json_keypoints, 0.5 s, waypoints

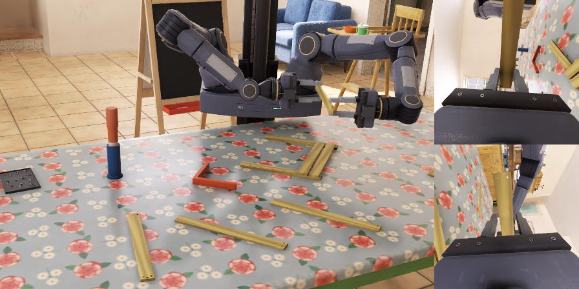R 401 162 981, 1 100 1, 0 -1 100, 42. L 566 182 980, -1 -100 1, 0 -1 -100, 30. Base. Camera 2128 -153 1446, -93 0 -36, -1 100 2
{"right": {"points": [400.1, 42.1, 979.9, 400.8, 162.3, 949.6, 400.8, 161.9, 1011.5]}, "left": {"points": [567.1, 301.7, 978.4, 566.4, 181.4, 954.6, 566.5, 181.9, 1004.5]}, "base": [0.0, 0.0, 0.000]}

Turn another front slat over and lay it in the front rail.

{"right": {"points": [401.8, 41.4, 981.3, 401.4, 161.3, 960.3, 401.4, 161.6, 1001.1]}, "left": {"points": [567.6, 301.7, 979.2, 566.6, 181.7, 959.0, 566.6, 181.8, 1000.0]}, "base": [0.2, -0.1, -0.001]}
